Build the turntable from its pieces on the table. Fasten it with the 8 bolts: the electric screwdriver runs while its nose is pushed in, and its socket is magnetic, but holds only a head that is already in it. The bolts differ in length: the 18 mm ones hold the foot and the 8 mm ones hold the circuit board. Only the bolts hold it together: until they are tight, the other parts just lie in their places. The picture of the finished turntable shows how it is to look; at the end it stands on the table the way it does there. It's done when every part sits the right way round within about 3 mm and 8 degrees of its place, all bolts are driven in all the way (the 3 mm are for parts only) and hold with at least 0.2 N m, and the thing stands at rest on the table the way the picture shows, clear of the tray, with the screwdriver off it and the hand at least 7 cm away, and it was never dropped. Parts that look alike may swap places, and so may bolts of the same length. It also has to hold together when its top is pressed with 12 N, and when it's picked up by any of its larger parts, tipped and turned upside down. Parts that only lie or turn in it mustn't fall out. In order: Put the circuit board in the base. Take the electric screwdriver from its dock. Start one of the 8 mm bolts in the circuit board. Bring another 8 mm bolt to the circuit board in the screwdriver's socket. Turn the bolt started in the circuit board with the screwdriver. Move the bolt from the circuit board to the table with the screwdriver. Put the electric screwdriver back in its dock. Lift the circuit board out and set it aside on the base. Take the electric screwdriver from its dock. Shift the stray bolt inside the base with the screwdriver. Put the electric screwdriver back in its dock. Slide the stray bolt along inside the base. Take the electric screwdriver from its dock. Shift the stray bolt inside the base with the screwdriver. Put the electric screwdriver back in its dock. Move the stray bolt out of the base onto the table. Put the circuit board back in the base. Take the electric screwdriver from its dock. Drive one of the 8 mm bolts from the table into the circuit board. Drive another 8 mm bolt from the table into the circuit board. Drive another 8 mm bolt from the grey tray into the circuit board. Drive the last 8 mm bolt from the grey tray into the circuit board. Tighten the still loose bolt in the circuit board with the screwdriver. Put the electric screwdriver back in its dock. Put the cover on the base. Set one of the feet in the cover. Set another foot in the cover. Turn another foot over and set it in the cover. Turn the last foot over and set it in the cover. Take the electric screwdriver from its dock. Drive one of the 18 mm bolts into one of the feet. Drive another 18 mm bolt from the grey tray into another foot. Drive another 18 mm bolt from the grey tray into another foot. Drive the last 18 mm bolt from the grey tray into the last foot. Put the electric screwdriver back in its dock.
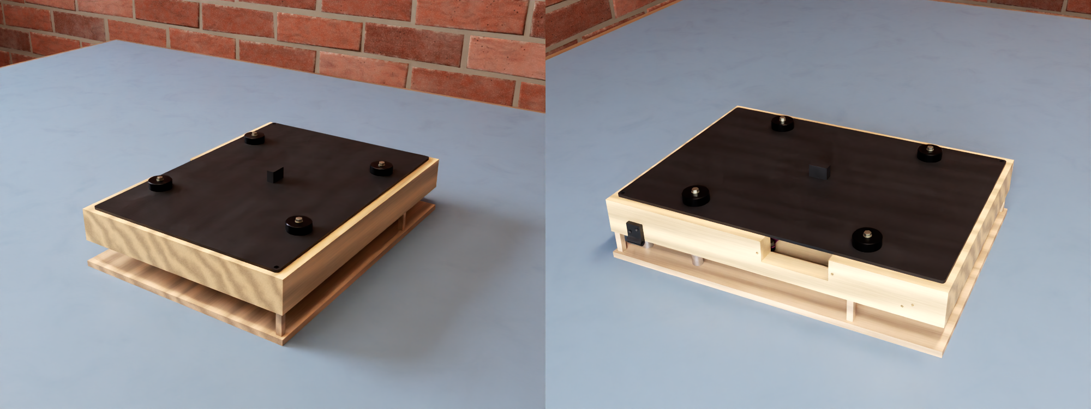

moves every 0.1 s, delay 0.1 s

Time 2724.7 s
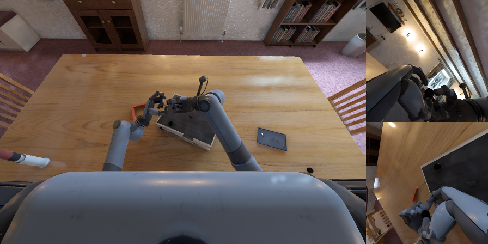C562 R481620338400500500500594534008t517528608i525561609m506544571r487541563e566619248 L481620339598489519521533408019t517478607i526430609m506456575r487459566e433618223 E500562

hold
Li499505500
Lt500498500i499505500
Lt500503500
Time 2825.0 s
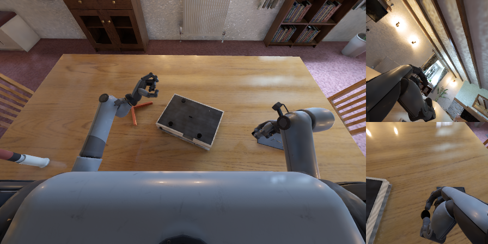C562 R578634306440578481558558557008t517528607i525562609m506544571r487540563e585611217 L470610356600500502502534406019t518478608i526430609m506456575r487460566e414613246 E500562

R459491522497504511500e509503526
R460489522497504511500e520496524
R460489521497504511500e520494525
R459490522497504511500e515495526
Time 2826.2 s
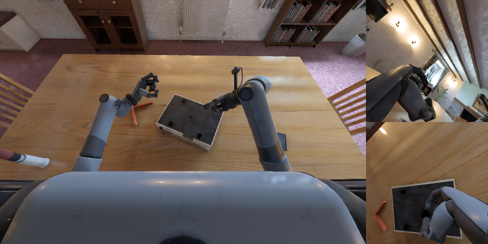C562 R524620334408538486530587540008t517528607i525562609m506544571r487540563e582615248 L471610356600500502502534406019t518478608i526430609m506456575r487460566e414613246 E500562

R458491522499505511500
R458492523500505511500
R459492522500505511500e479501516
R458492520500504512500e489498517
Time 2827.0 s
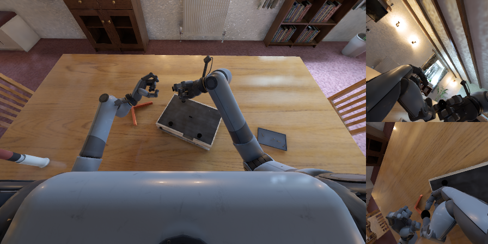C562 R484611353400504498503594534008t517528607i525562609m506544571r487540563e568614267 L471610356600500502502534406019t518478608i526430609m506456575r487460566e414613246 E500562

R491498504e500498503
hold
hold
hold
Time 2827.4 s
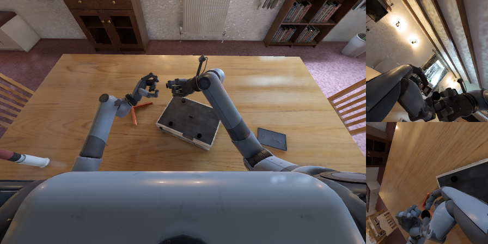C562 R481610355400500500500594534008t517528607i525562609m506544571r487540563e568613268 L470610356600500502502534406019t518478608i526430609m506456575r487460566e414613246 E500562

hold
hold
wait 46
L502500500
L506500500500498499500
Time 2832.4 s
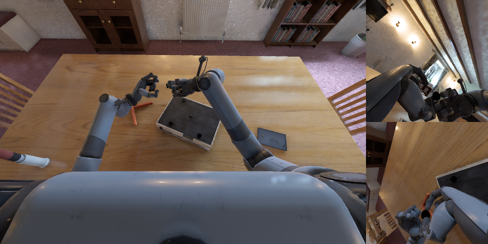C562 R481610355400500500500594534008t517528607i525562609m506544571r487540563e568613268 L471610356600500502502534406019t518478608i526430609m506456575r487460566e414613246 E500562

L510500499500495497500
L515500498500493496500
L517499498500492497500
L515499500500495498500
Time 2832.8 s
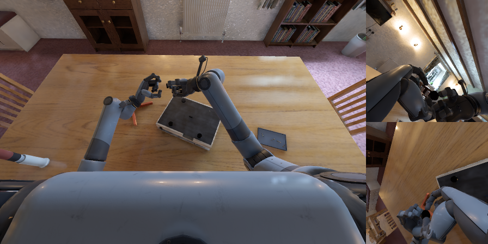C562 R481610355400500500500594534008t517528607i525562609m506544571r487540563e568613268 L476610356599496510511534406019t518478608i526430609m506456575r487460566e420616242 E500562

L512499501500498499500
L508500501500499499500
L504500500
hold
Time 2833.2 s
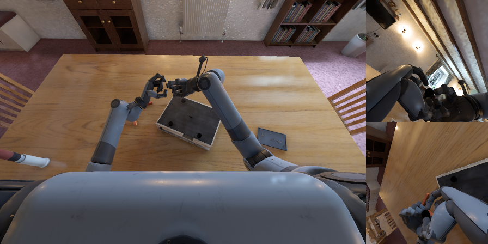C562 R481610355400500500500594534008t517528607i525562609m506544571r487540563e568613268 L480610356599494513514534407019t518478608i526430609m506456575r487460566e422617241 E500562

hold
L500500500
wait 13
L501499500
hold
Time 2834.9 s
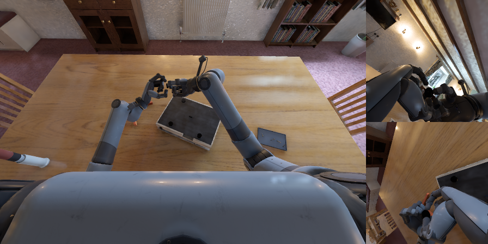C562 R481610355400500500500594534008t517528607i525562609m506544571r487540563e568613268 L481610356599494513515534407019t518478608i526430609m506456575r487460566e422617241 E500562

L500499500
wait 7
Lt500496500i500505500
Lt500495500
Li500505500
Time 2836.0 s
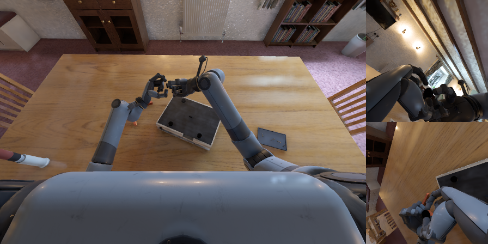C562 R481610355400500500500594534008t517528607i525562609m506544571r487540563e568613268 L481609356599494513515534407016t518476608i526432609m506456575r487460566e422617241 E500562

Li500505500
Li500505500
Lt500498500i500505500
L499499500t500497500i500500499
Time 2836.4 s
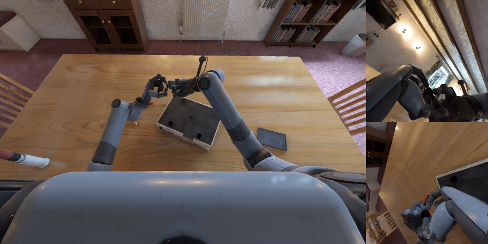C562 R481610355400500500500594534008t517528607i525562609m506544571r487540563e568613268 L481609357599494514515534407010t518473608i525438609m506456575r487460566e422617241 E500562

Lt500501500i500501499
L500500500t500500499i500502499m500500499r500499499
Lm500500498r500499498
Lm500500497
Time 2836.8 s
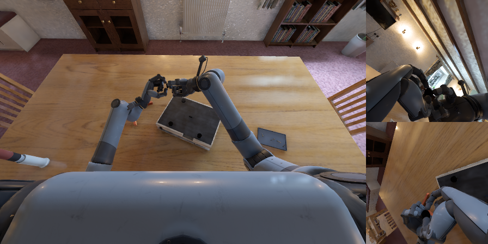C562 R481610355400500500500594534008t517528607i525562609m506544571r487540563e568613268 L480609357599494514515534407009t517473608i525438609m506456575r487460566e422617241 E500562

Lr500500498
hold
hold
Lm500500499r500500499
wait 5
